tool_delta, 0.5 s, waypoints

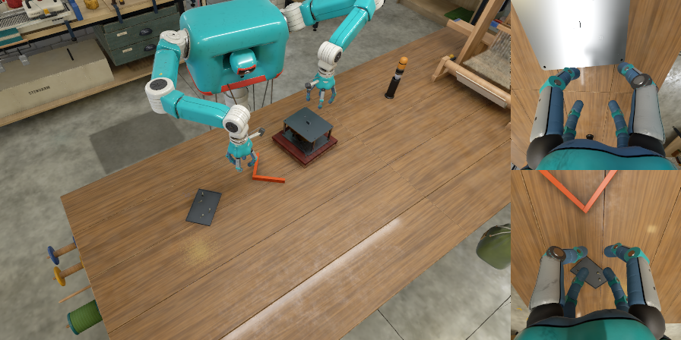R -43 913 745, 6 100 1, -21 3 -98, 37, tips 0 -25 123, 25 0 123, 0 25 123, -25 0 123. L 275 901 1080, 0 100 0, -99 0 16, 75, tips 0 49 128, 39 0 128, 0 -39 128, -39 0 128. Base. Camera 1845, 0 79 62, 100 0 0

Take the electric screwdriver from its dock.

R500500501500500500499t500501500i500500500m500500500r500500500 L423412472500500458506t500501496i506500495m500494495r494500495 B500500500
